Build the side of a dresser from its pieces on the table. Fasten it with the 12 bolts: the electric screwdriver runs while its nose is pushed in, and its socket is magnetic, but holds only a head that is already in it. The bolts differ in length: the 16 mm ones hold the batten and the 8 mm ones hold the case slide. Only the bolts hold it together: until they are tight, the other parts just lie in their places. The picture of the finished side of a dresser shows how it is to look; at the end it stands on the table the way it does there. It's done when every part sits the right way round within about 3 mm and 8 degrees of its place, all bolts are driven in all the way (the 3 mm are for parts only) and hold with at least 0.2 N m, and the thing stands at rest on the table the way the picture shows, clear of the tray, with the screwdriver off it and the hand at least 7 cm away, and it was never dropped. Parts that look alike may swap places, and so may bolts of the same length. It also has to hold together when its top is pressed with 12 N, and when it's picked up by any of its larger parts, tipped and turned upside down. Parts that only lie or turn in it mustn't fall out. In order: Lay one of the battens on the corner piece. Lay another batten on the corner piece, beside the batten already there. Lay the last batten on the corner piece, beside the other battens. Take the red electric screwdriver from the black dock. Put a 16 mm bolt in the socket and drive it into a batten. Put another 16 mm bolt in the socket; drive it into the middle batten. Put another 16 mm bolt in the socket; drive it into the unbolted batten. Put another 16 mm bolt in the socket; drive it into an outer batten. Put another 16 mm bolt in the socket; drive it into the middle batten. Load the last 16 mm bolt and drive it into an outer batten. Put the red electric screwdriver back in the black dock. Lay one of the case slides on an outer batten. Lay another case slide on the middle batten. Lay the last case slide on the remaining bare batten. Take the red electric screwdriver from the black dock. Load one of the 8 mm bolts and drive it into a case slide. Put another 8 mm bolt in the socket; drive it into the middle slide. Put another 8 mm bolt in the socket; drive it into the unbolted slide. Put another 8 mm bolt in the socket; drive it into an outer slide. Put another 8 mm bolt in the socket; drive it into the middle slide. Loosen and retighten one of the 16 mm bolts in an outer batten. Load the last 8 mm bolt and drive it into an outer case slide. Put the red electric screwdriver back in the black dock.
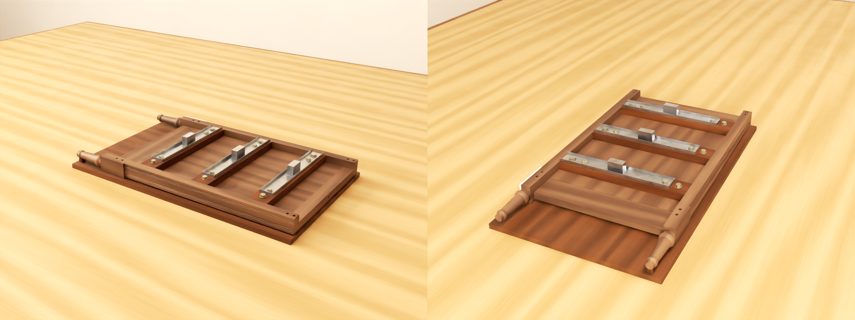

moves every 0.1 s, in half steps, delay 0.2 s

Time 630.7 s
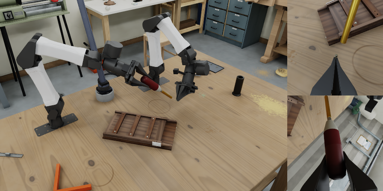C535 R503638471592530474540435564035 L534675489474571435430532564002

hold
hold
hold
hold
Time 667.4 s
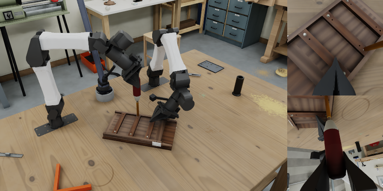C535 R490644476571570503496500600035 L502686463445581480465500594000

R489516497499498507500 L503512503503500497500
R486522497499500510500 L504514504
R482526499497500514500 L509516503503500494500
R479528499
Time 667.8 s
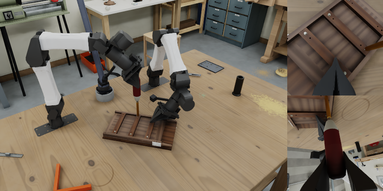C535 R490644476571570503495500600035 L502687463445581479464500593000

R476528496499500516500
L506516503503500494500
hold
R475526498
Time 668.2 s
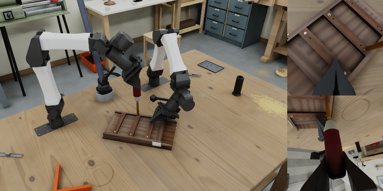C535 R490644476571570503495500600035 L502687463445581479464499593000

hold
R475528498
hold
R475528498
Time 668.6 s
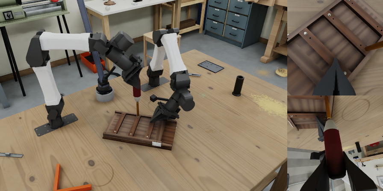C535 R490645476571570503495500600035 L502687463445581479464499593000

hold
R473528499
R475528500
hold
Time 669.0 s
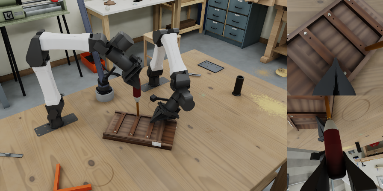C535 R490645476571570503495500600035 L502687463445581479464499593000

R475528498
hold
R476530499
hold
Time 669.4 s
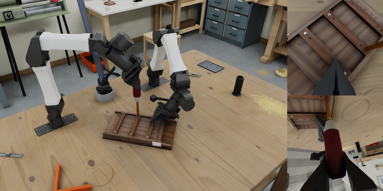C535 R490645476571570503495500600035 L502687463445581479464499593000

R476528496
R474528495
hold
hold
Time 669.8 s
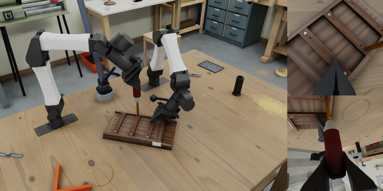C535 R490645476571570503495500600035 L502687463445581479464499593000

R473528499
hold
hold
R475528498
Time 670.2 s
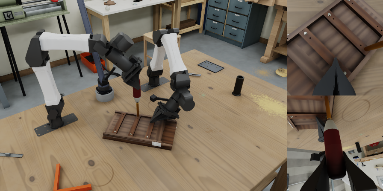C535 R490645476571570504495500600035 L502687463445581479464499593000

R475528498497500517500
hold
R473528496
hold
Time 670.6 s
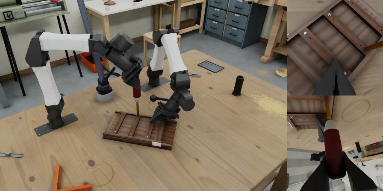C535 R490646476571570504495500600035 L502687463445581479464499593000

R473530496
hold
hold
hold
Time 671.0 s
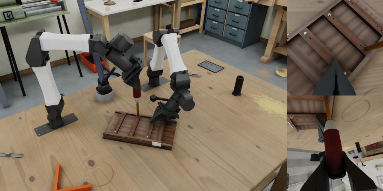C535 R490646476571570504495500600035 L502687463445581479464499593000

hold
hold
hold
hold
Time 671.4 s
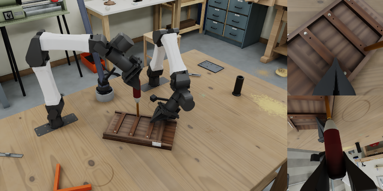C535 R490646476571570504495500600035 L502687463445581479464499593000

hold
hold
hold
hold
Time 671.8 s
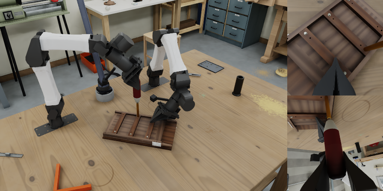C535 R490646476571570504494500600035 L502687463445581479464499593000

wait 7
R474526495
R479520496499502513500
R487512499500502508500
R497498500499502501500
R507484501499502496500
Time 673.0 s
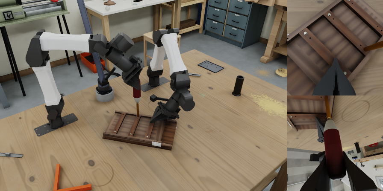C535 R490646476571570504494500600035 L502687463445581479464499593000

R513476498500502492500
R516466498501502490500
R517456500
R517450500
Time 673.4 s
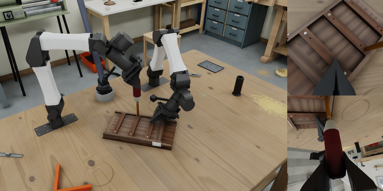C535 R490644476571570504494500600035 L502687463445581479464499593000

R516450498
R513454498
R513466498
hold
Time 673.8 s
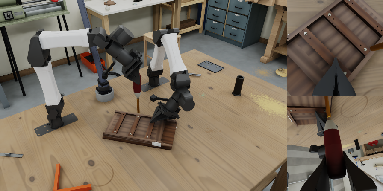C535 R490638476571570504495500600035 L502687463445581479464499593000

hold
hold
hold
hold
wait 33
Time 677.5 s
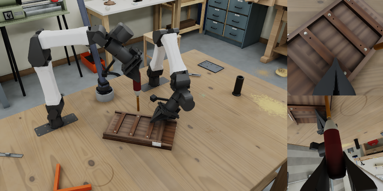C535 R490636476571570504495500600035 L502687463445581479464499593000

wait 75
R514484500500502492500 L509516503
R514478497501504490500 L509512503
R515472493505510486500 L507506501503500494500
R520464486514522477500 L508492500501500496500
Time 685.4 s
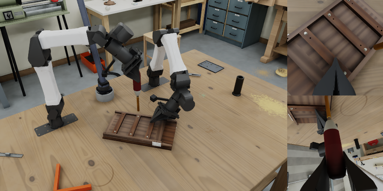C535 R490636476571570504495500600035 L502687463445581479464499593000

R522456474524534467500 L514478500499500496500
R521452464535546456500 L530464504497498494500
R518452459543552450500 L551460508496496493500
R514452457547552446500 L574464519494494489500
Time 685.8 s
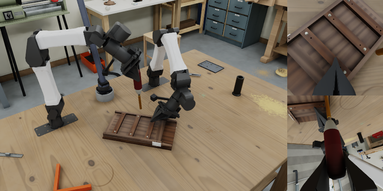C535 R491633473577564500507492599035 L503685463445581480464499593000

R508450457544548446500 L591472530493492487500
R502448460542542446500 L602480544494490486500
R499448463536534449500 L610486554494490486500
R501452473528524457500 L607494559496492485500
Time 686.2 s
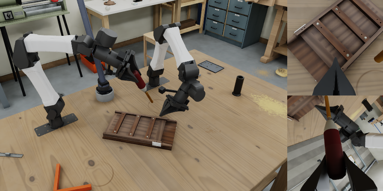C535 R491629466589543487532460586035 L516678465451583474461505592000

R504456484519516466500 L603498564496492485500
R507460493 L592496567498492484500
L585494571500492486500
R510462498501500482500 L582494577500492486500
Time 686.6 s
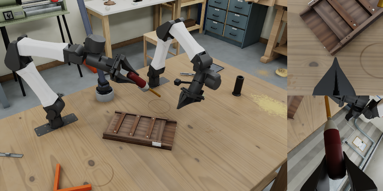C535 R489626460593528477536438570035 L537676476462587468455513588000

L582496579500494486500
L583496578501494484500
L583500572503492486500
L584502568504492484500
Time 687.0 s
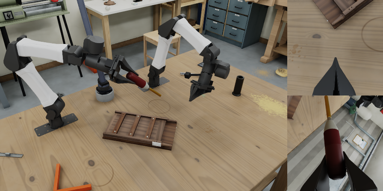C535 R489627460593527477535437569035 L553675490472590465452518586000

L587504565505490486500
L590504571507490484500
L590506576507490484500
L588506582508492486500
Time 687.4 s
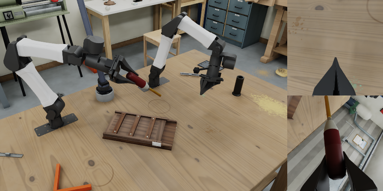C535 R489627460593527477535437569035 L569675503483593466449521583000

L582508585510492487500
L579508588510490487500
L575508592510490487500
L567506598511490489500
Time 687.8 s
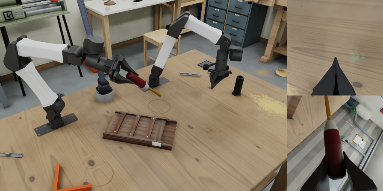C535 R489627460593527477535437569035 L586677518495595470446522581000

L558502601513492490500
L554500602514492491500
L554502605513492493514
L553506607514492494506
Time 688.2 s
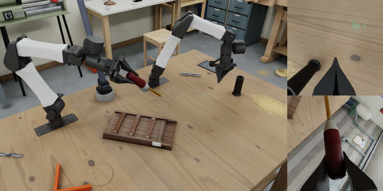C535 R489627460593527477535437569035 L599678536504597477442521579000

L550508607513492496500
L544510607513492498500
L538512607513492498506
L534514611513492498500
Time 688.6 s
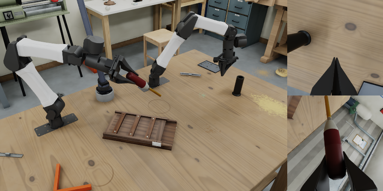C535 R489627460593527477535437569035 L609679556510598485439517577002

L529514617513494498508
L523516620513494501500
L516518621513492501509
L507520616511492503500
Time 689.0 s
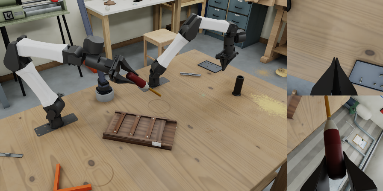C535 R489627460593527477535437569035 L616682577512599494435512575002

L499522605510494504500
L493524582507496507500
L490526560504496507500
L491522536
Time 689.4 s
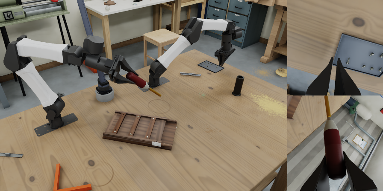C535 R489627460593527477535437569035 L618686599511599502431506573011

L493514518499498504504
L496506507500500503500
L497504503501502501497
hold
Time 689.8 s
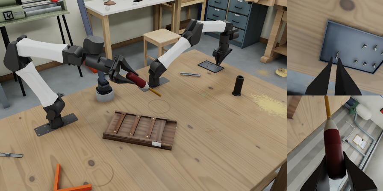C535 R489627460593527477535437569035 L617690607507600504430503571015

L500500500500500500500
hold
hold
hold
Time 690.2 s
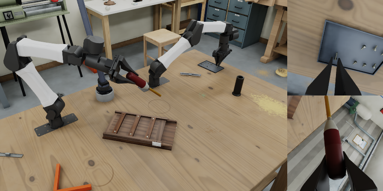C535 R489627460593527477535437569035 L616691607507600504430502572012

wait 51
L497506500
L497510500
L499512499
L500510500
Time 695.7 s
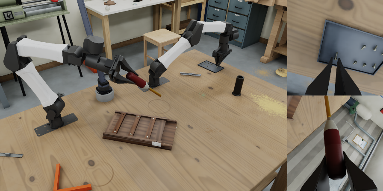C535 R488627460593527477536437569035 L616692607506600504430502572012

L500508500
L501506501
L501504501
hold
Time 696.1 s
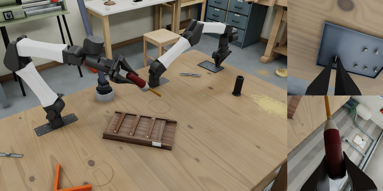C535 R488627460593527477536437569035 L616694607506600504430502572012

hold
L501502501
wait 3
L501500501
L501498501
hold
hold
L500500500500500500497
hold
L500500500500500500497
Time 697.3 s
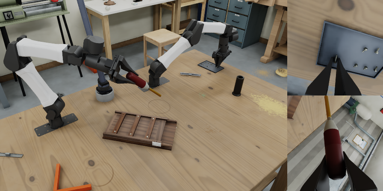C535 R488627460593527477536437569035 L616694607507600504430502572012

hold
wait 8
L500498500
L500494500500502500500
L500490497500508500500
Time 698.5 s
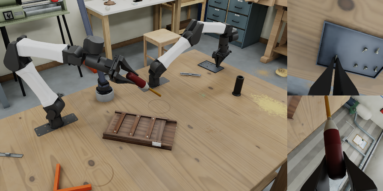C535 R488627460593527477536437569035 L616694607507600504430502572006

L499488496499530501500
L497490497499556504500
L497492497500586503500
L494496497500604503500
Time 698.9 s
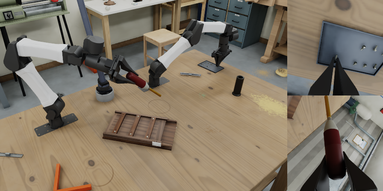C535 R488627460593527477536437569035 L616692607507600503435502576006

L496500499499612504500
L499500501500616503500
L501498501500618503500
L501500499500616503500
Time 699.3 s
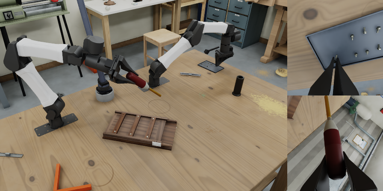C535 R488627460593527477536437569035 L615691607507600499492502600006

L503504497499608501500
L504506496499592501500
L501510496500558500500
L500512497500530500500
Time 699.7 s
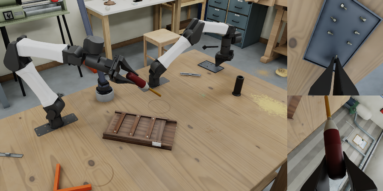C535 R488627460593527477536437569035 L615692607505600494562501578006

hold
L503502500
hold
L503500500500502500505
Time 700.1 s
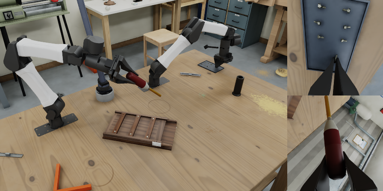C535 R488627460593527477536437569035 L615694606504600493581501559006

L501500499
L501500499500500500500
hold
hold
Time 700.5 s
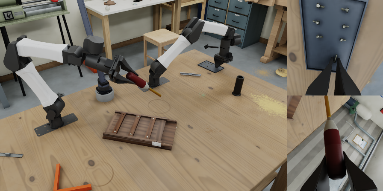C535 R488627460593527477536437569035 L615693606504600493581501559011

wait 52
L500498497
L500492497
L497486497500494500500
L494482497500484500500
L487480496500468500500
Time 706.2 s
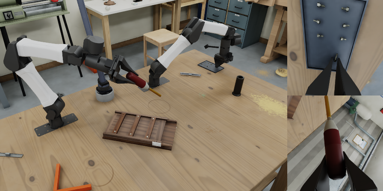C535 R488627460593527477536437569035 L615693606504600493581501559011

L480480495499450501500
L474486492500424503500
L469492492500402503500
L470496488500390503500
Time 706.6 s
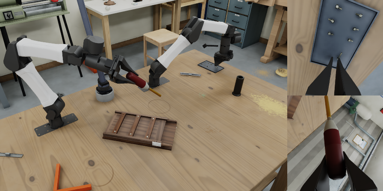C535 R488627460593527477536437569035 L613689605504600494564503576011

L473498485500386503500
L481496482500386503500
L491496483501392501500
L500498486501390501500
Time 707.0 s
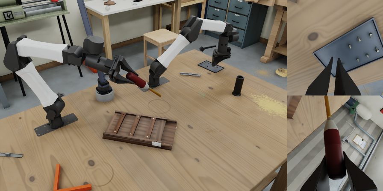C535 R488627460593527477536437569035 L607689602503600495498505600011

L505500489501388501500
L513500493501384501500
L517500497501384499500
L520500505501384499500
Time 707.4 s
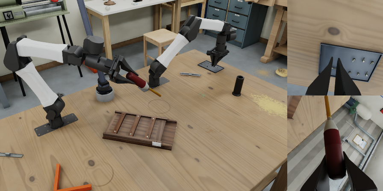C535 R488627460593527477536437569035 L608688599502600497432503573011

L523500511503384500500
L524502521503388500500
L523506528503394497500
L519510527501412499500
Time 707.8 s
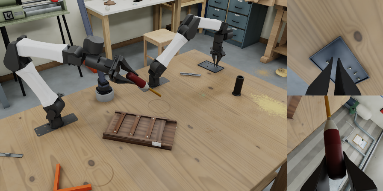C535 R488627460593527477536437569035 L612688600501600499400501505011

L513510524501432499500
L507510518501460499500
L503510511501478499500
hold
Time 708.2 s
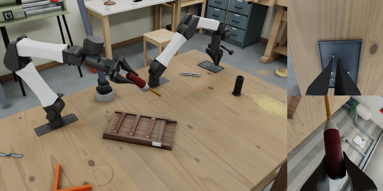C535 R488627460593527477536437569035 L615690605500600499412500453011

L500502503
hold
hold
hold
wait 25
